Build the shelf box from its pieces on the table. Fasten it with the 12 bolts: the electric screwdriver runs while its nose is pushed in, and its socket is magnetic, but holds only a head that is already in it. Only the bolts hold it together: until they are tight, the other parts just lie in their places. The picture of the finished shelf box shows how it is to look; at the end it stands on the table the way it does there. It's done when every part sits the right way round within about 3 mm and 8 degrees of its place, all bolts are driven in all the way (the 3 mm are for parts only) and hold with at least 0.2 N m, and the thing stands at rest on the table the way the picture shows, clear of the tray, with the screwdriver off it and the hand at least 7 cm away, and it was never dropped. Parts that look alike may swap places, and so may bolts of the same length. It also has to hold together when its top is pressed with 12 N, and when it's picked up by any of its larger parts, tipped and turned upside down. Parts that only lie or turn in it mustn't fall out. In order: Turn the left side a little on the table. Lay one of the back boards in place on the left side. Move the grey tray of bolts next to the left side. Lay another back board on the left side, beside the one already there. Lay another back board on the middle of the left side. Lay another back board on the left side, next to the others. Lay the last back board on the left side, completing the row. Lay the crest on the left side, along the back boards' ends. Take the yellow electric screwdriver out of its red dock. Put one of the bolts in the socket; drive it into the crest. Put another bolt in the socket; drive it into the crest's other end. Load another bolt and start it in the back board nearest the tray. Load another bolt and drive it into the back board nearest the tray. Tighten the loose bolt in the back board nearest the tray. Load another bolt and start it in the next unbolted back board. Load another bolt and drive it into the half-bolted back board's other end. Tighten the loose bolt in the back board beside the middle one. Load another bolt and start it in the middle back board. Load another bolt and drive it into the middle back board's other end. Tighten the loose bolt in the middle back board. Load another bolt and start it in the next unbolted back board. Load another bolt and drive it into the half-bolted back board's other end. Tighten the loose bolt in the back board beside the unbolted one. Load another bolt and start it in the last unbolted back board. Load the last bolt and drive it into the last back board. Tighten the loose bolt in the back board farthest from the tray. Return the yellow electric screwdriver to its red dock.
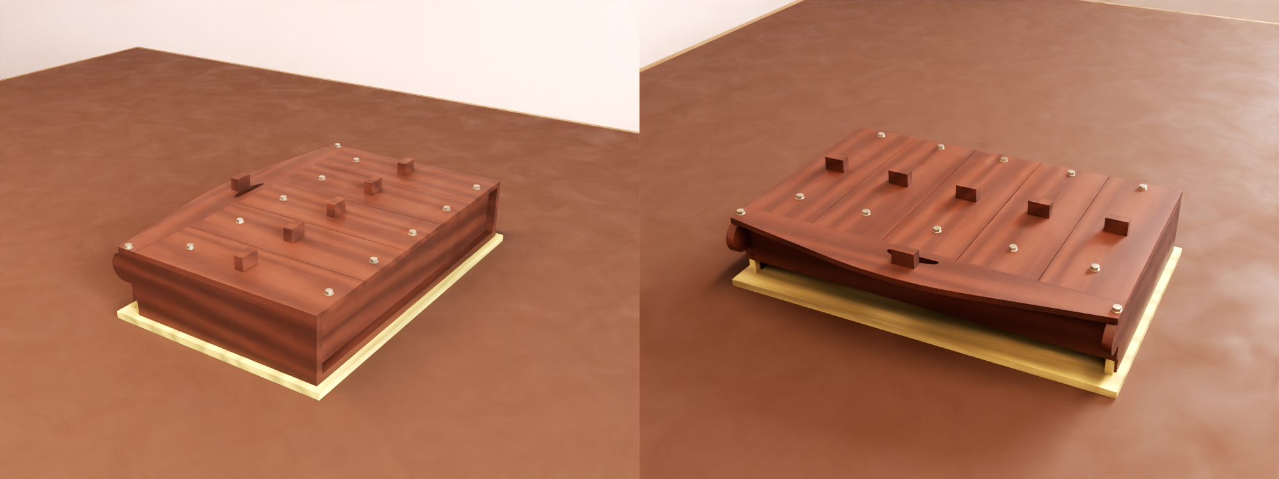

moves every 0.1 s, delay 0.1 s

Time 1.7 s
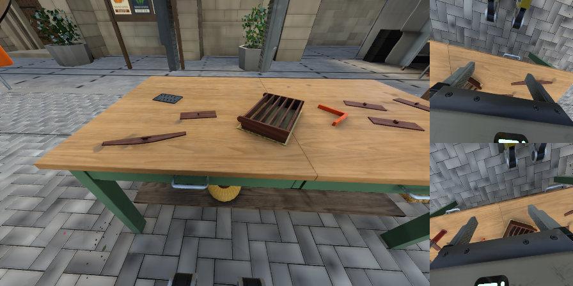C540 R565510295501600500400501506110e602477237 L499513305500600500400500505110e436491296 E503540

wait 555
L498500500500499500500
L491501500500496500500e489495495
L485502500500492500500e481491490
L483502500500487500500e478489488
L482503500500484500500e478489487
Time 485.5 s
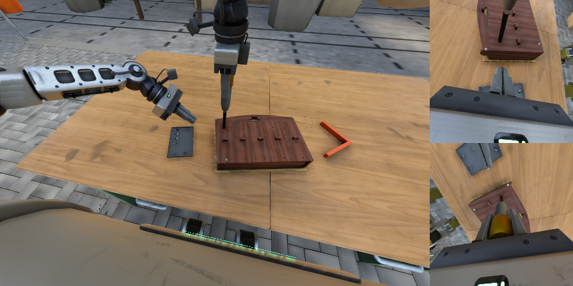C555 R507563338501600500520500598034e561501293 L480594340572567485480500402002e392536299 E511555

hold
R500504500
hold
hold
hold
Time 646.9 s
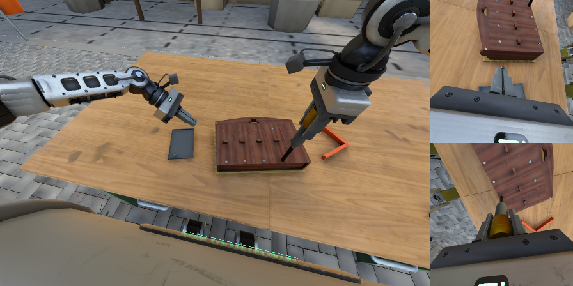C555 R553568306501600500520499598034e613517267 L481597340572567485480500402002e393541299 E511555

hold
hold
hold
hold
hold
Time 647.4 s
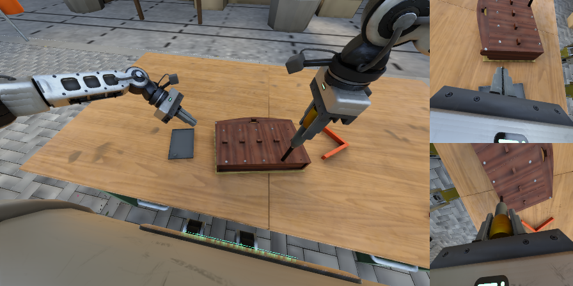C555 R553568306501600500520499598034e613517267 L481597340572567485480500402002e393541299 E511555

hold
hold
hold
hold
hold
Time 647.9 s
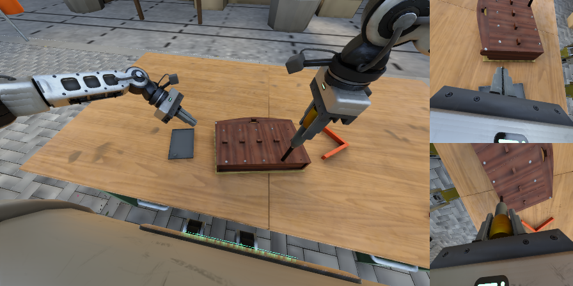C555 R553568306501600500520499598034e613517267 L481597340572567485480500402002e393541299 E511555

hold
hold
hold
hold
hold
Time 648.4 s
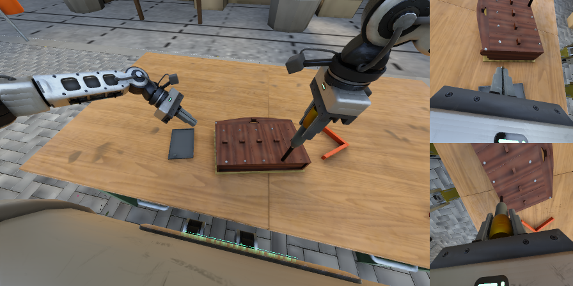C555 R553568306501600500520499598034e613517267 L481597340572567485480500402002e393541299 E511555

hold
hold
R500504500499498501500
R500500501499495501500
R500495500500495501500
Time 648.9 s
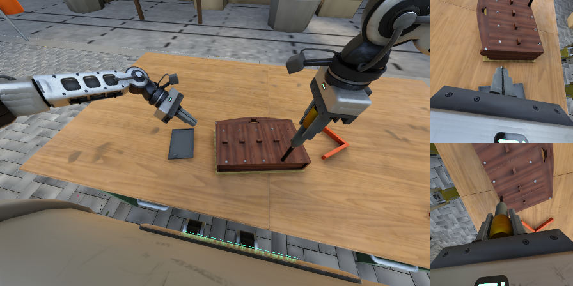C555 R553567306501600500518500598034e613517267 L481597340572567485480500402002e393541298 E511555

R500491499
R500491499
R499494500500500500500
hold
hold
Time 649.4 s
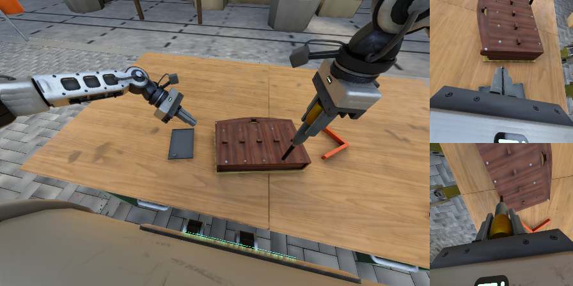C555 R553564306500600500515500599034e613516266 L481597340572567485480500402002e393541298 E511555

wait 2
R500499500
R500496501
R500488504
R500482513500501500500
R499482527500502500500
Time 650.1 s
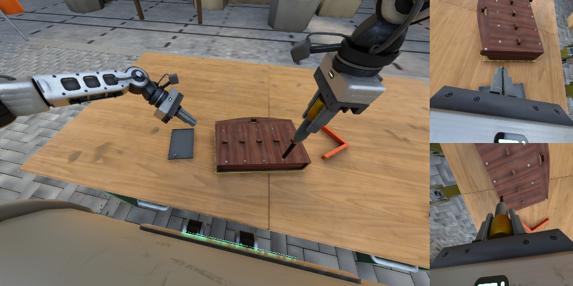C555 R553561307500600500515500599034e612515267 L481597340572567485480500402002e393541298 E511555

R499486538500502500500
R500490545500502500500
R501495547
R501502545501502499500
R501507538501502499500
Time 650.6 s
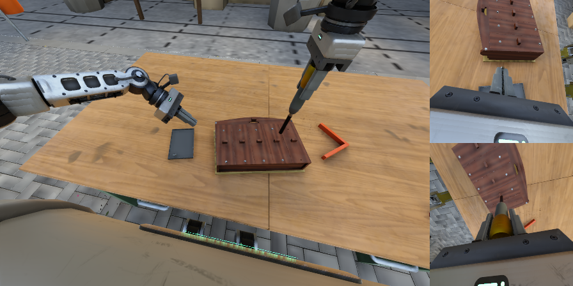C555 R553556329500600499519501598034e603513277 L481597340572567485480500402002e393541298 E511555

R501511525
R501511513
R500506505
hold
R500499500
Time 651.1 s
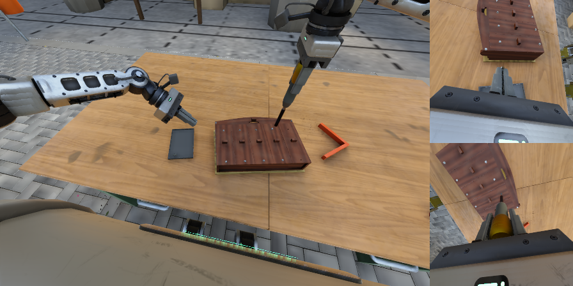C555 R554561339501600500520500598034e596515283 L481597340572567485480500402002e393541298 E511555

hold
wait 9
R499501500
R497504501
R495506501
R496506501
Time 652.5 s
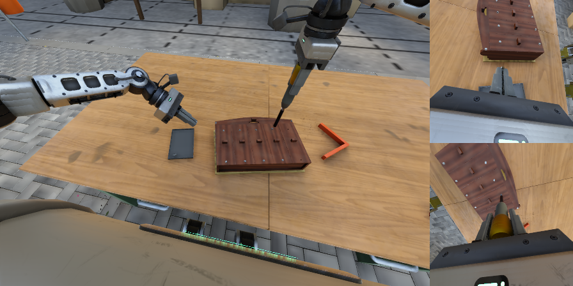C555 R553562339501600500520500598034e596516283 L481597340572567485480500402002e393541298 E511555

R498506500
R499505500
R500503500
R500502501
R500501501
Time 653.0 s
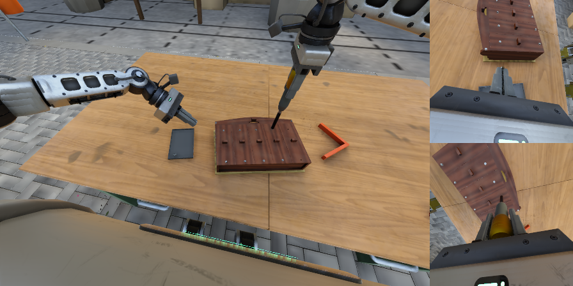C555 R552565339501600500520500598034e596517283 L481597340572567485480500402002e393541298 E511555

R499500500
R499500499
R500500498
hold
R502501499
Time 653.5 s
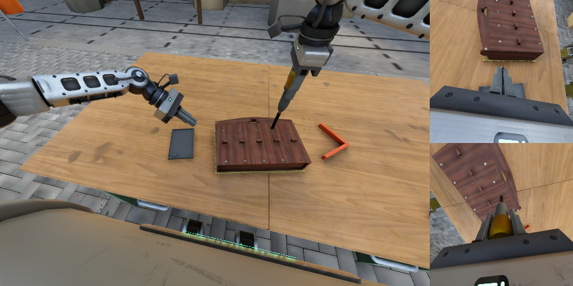C555 R552565339501600500520500598034e596517283 L481597340572567485480500402002e393541298 E511555

hold
R502501500
R501501501
R500502501
hold
